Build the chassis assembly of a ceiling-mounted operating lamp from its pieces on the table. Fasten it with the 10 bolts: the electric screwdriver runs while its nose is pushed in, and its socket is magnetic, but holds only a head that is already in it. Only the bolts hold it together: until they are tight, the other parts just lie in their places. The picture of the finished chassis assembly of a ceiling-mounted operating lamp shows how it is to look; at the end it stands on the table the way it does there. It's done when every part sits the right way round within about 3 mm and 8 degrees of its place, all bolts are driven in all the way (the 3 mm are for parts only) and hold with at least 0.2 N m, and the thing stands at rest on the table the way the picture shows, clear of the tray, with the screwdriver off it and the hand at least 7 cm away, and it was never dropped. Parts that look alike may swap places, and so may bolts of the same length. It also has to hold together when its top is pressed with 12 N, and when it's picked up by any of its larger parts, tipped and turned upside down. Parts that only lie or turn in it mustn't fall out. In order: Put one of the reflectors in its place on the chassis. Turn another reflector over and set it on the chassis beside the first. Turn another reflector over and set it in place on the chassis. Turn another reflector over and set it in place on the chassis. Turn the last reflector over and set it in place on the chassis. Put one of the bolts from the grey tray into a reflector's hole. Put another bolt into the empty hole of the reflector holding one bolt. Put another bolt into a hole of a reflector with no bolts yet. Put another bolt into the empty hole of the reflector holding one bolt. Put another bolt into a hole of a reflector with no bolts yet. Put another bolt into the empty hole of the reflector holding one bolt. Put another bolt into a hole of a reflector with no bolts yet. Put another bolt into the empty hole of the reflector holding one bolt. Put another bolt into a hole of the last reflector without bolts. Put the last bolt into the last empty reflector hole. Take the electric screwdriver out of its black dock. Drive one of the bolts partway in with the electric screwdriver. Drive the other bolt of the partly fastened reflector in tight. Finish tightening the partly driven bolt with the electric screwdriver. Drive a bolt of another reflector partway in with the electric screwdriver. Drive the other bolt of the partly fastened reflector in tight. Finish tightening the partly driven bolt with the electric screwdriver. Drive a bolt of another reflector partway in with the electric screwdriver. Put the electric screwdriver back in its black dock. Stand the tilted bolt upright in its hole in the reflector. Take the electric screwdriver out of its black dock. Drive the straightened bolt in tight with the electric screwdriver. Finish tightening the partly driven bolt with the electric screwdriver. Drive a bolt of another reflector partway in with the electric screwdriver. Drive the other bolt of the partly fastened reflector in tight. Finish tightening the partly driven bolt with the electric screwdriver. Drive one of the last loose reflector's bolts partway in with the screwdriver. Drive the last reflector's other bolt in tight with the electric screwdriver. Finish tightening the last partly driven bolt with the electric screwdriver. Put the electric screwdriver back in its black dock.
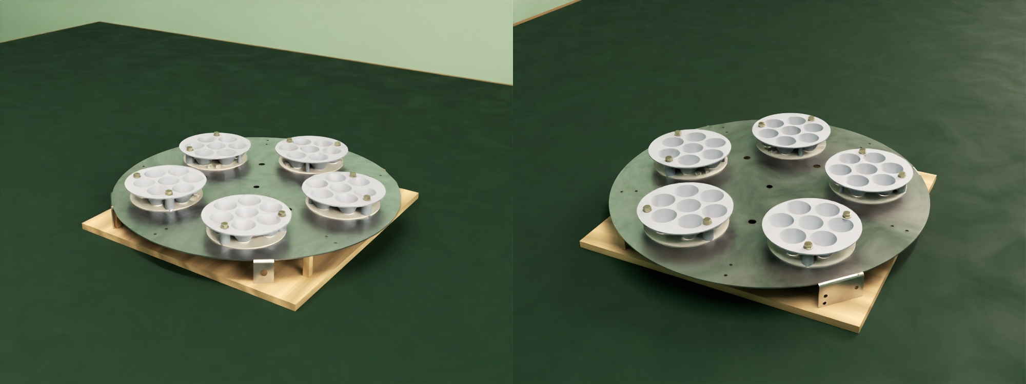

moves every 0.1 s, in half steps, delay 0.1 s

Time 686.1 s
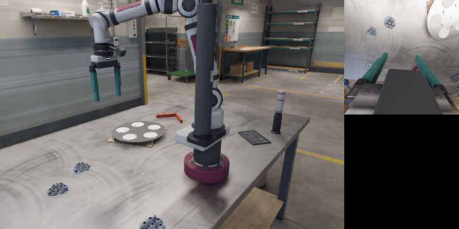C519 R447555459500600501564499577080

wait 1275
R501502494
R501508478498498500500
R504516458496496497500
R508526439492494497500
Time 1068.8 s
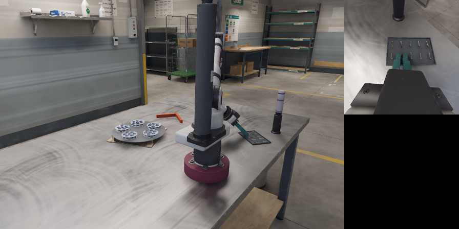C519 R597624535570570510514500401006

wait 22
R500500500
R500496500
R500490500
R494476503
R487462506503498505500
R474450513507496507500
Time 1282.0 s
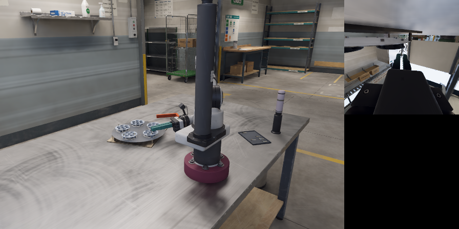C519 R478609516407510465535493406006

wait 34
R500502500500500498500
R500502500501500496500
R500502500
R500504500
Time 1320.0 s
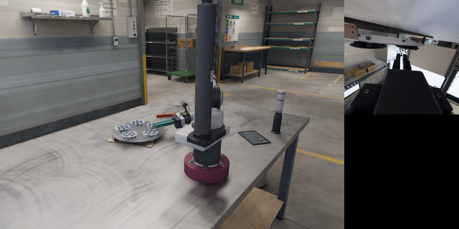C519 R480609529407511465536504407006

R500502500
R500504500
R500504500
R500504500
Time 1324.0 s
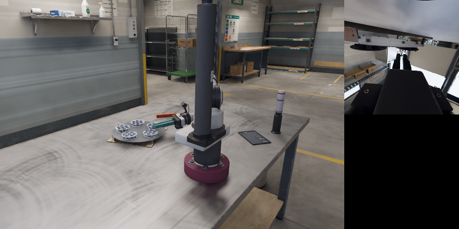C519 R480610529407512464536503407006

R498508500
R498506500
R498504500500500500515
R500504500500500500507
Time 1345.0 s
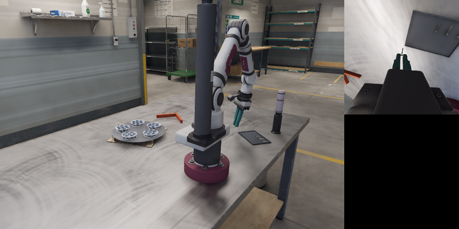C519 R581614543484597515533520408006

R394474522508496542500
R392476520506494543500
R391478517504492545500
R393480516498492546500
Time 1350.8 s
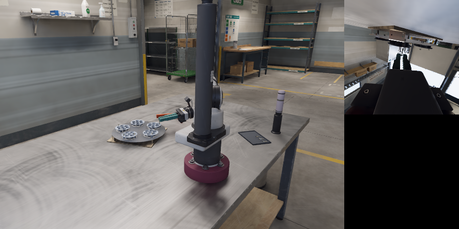C519 R485609548407511465536506407006

hold
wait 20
R502500498
hold
R502500498
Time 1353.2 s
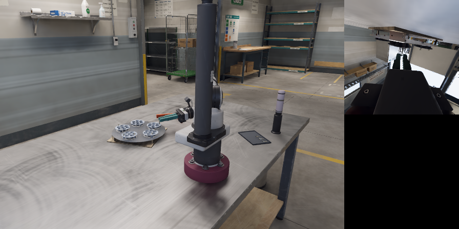C519 R485609548407511465536506407006

hold
hold
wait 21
R498500502
hold
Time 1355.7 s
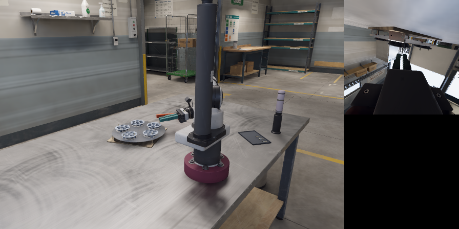C519 R485609548407511465536506407006

hold
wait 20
R500500500498500500500
R500502500
R500502500498500500500
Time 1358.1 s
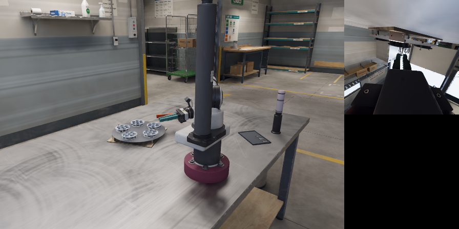C519 R485609548407511465536505407006

R500504500
R500506500
R500506500
hold
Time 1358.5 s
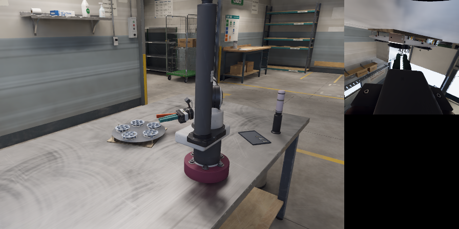C519 R485610548407511464536505407006

hold
R500500500
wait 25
R500504500
R500508500
R500508500
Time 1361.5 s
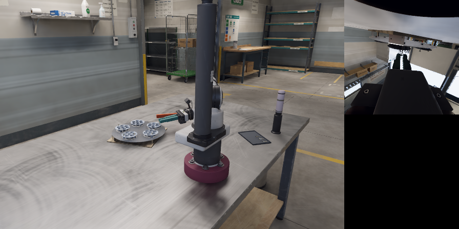C519 R485611548407511464536505407006

R500506500498500500514
R500502500498500500507
hold
R500500500
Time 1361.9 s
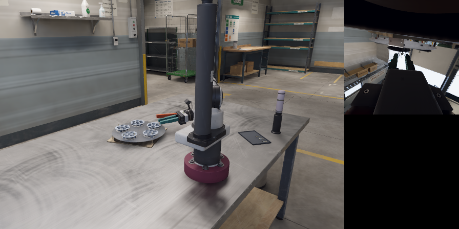C519 R485612548407510464536504407020

hold
hold
hold
hold
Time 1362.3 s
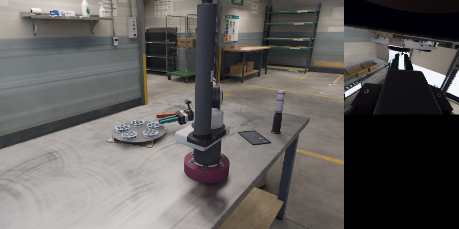C519 R485612548407510464536504407013

hold
hold
hold
hold
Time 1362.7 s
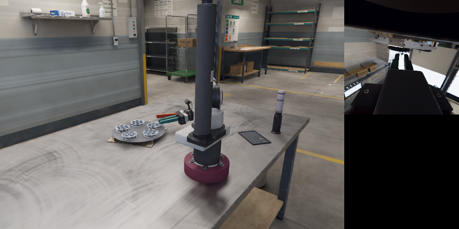C519 R485612548407510464536504407013

hold
hold
hold
hold
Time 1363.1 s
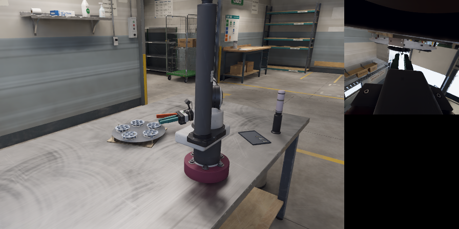C519 R485612548407510464536504407013

hold
hold
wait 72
R500496500
R500490500
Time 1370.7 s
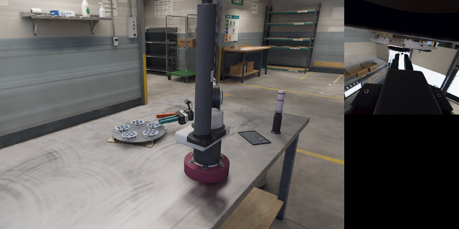C519 R485612548407510464536504407013

R504480499502502498500
R514474500506504497500
R532472502511508491500
R552474501518512484500
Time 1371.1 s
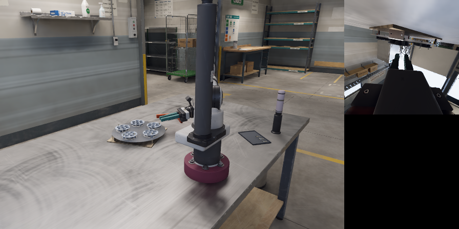C519 R487608548407514467534506406013

R577482498525516477500
R595492497528518472500
R603500496529518468500
R606504494529518466500
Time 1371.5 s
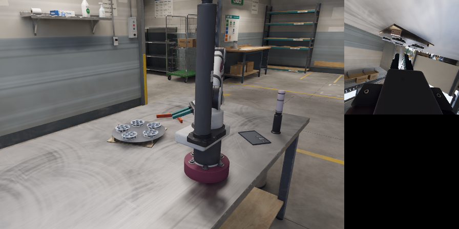C519 R504604548407535485523519405013

R606506490525516463500
R607508486522514461500
R607510484518512458500
R609512483514512457500
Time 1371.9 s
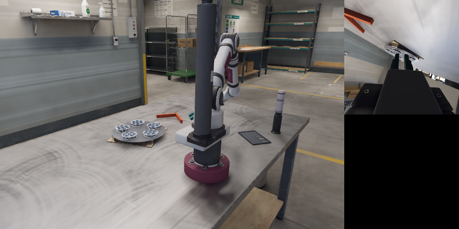C519 R527606546419559505518532407013

R610512479512510459500
R608510476508508459500
R609510472502508458500
R609510468500508458500
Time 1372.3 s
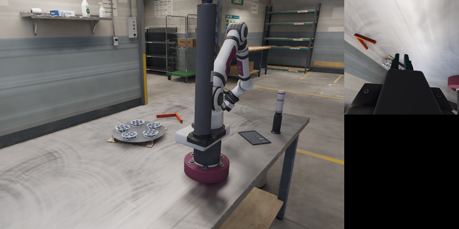C519 R550608542440579516520534408013

R610512464496506457500
R608512460492504458500
R607514458487504460500
R605514458485504462500
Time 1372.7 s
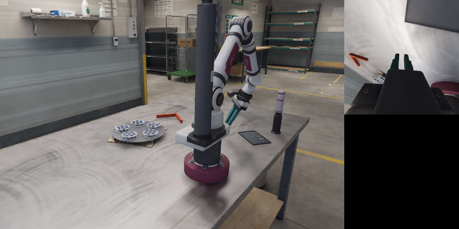C519 R573610534466593516525525406013

R603516453481504463500
R600518447476504467500
R596522446474504470500
R590526450475502474500
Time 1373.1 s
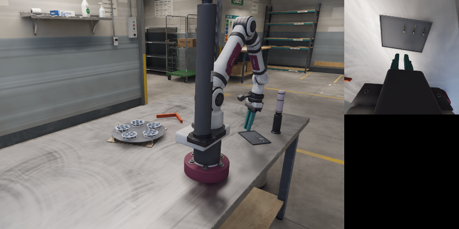C519 R595614524489599503526506403013

R570530459479502479500
R549530468484502484500
R527528481489500490500
R511522491
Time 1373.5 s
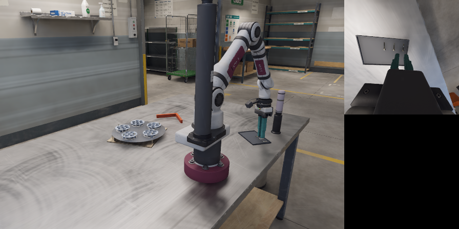C519 R608620516502600490524490403013

R502512498
R500504500
hold
hold
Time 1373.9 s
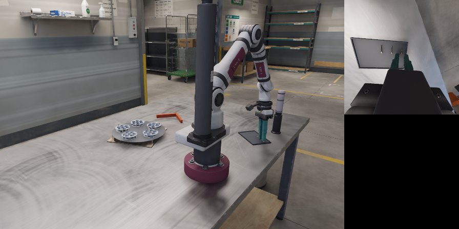C519 R609622515503599489524488404013

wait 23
R502504500
R502510500
R500512498
R500512498
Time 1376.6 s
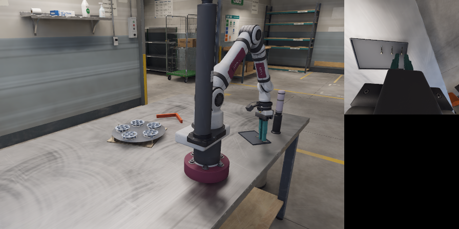C519 R609623515503599489524488404013

R500510500
R500506500
hold
hold
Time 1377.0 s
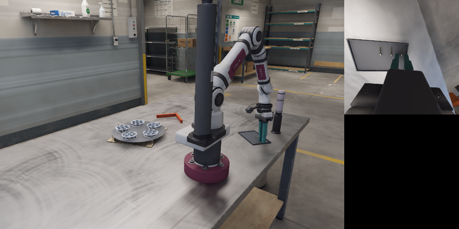C519 R609625515503599489524488404013

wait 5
R500502500500500500493
hold
hold
hold
hold
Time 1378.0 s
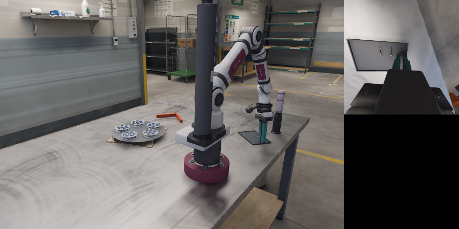C519 R609625515503599489524488404006

R500504500500500500497
hold
hold
R500504500500500500505
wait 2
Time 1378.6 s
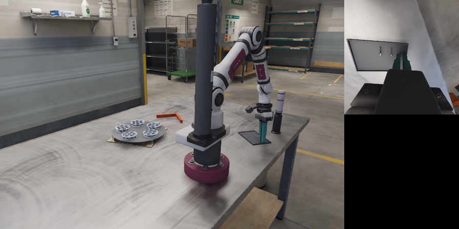C519 R609625515503599488524488404006

hold
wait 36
R500502500
R500496500
R496488501
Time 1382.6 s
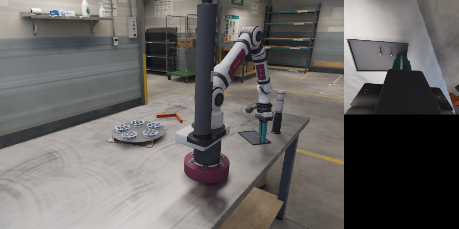C519 R609625515503599488524488404006

R491474505502500502500
R482466516507500505500
R466464528513500508500
R448466537516500512500
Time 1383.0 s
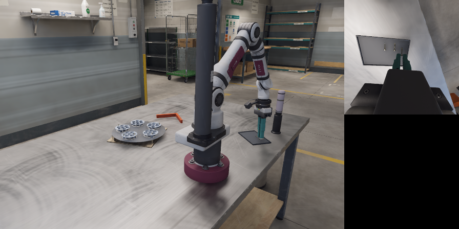C519 R606619517501600492524492403006

R429470547520500519500
R414474553523500523500
R405476558525500528500
R405480558522498531500
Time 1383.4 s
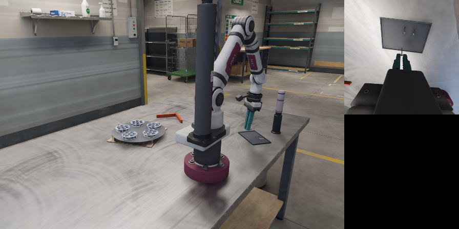C519 R590613527489599506524509403006

R406484556518498533500
R404486552516498534500
R400486549513498536500
R397488545509498538500
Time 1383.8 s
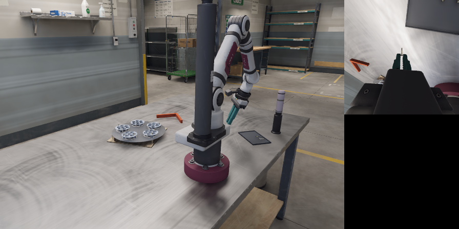C519 R570610539467593517521525406006

R396488540505496539500
R394486536501496538500
R394482534499496538500
R397484530497494540500
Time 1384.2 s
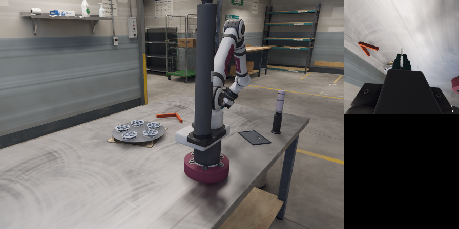C519 R547607547444581517516531406006

R397486528493492539500
R394488524489492539500
R393490518485492538500
R395492514483490538500
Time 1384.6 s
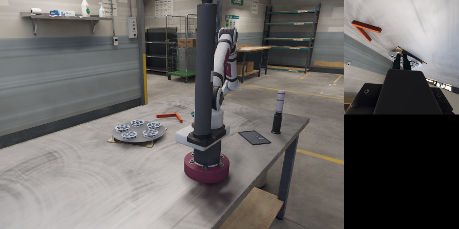C519 R525604552423564508514528405006

R397492514481488536500
R395492514477486535500
R396494510473486535500
R396494506471486532500
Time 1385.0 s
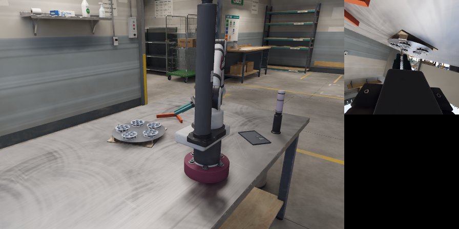C519 R502602555410542490518515403006

R397494504470484530500
R403500501470482526500
R417510499475484523500
R437518500479488517500
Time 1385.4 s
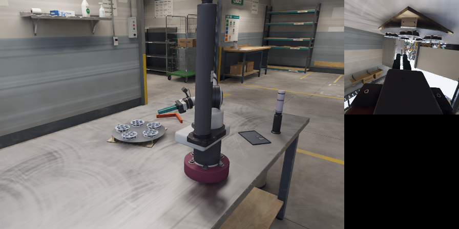C519 R481601555407520470530499405006

R460524499484494512500
R478526499491498505500
R492522499
R498514500500500500500
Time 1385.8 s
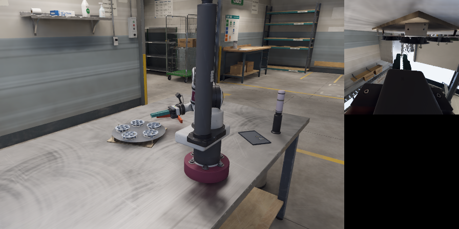C519 R474606555407510464535492407006

hold
hold
hold
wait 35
R502502498
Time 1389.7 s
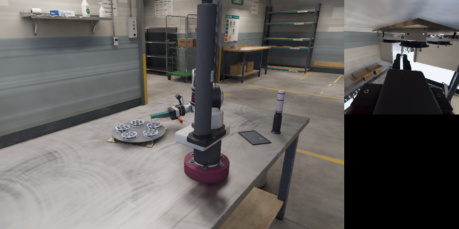C519 R474607555407510464535492407006

R502506498
R502508498
R502508498
hold
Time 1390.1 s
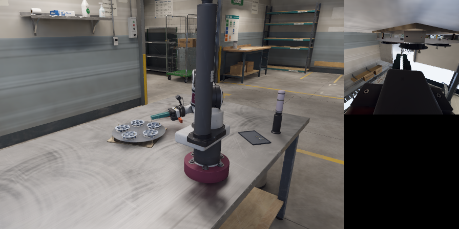C519 R474609555407510464535492407006

R500502500
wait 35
R500500502
hold
hold
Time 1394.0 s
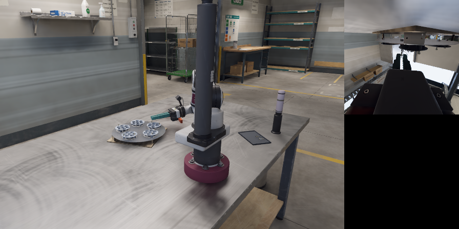C519 R474609555407510464535492407006

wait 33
R500502500498500502500
R500502500495500503500
R500502500
R500504500
